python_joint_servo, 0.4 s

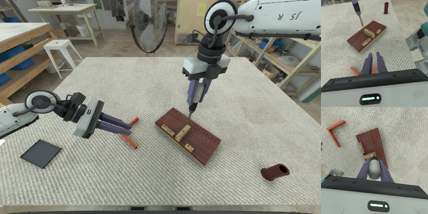R joints 117 31 -110 95 -67 83 39, 469 -135 242, 0 1 -100, 34 -94 -1, 34. L joints 41 67 -49 120 -74 59 -50, 386 131 156, 5 -74 -67, -100 -7 0, 16. Torso joints 348. Base. Head 0 48. Camera 149 0 555, 67 0 -74, 0 -100 0
right.servo_j([2.035, 0.535, -1.915, 1.661, -1.178, 1.444, 0.687])
right.gripper.move(0.034)
left.servo_j([0.713, 1.174, -0.860, 2.087, -1.286, 1.023, -0.864])
left.gripper.move(0.016)
torso.move(0.348)
base.move(0.000, 0.000, 0.000)
head.move(0.000, 0.837)

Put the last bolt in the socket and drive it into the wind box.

right.servo_j([2.031, 0.538, -1.917, 1.664, -1.183, 1.439, 0.687])
right.gripper.move(0.000)
left.servo_j([0.713, 1.174, -0.859, 2.088, -1.285, 1.022, -0.865])
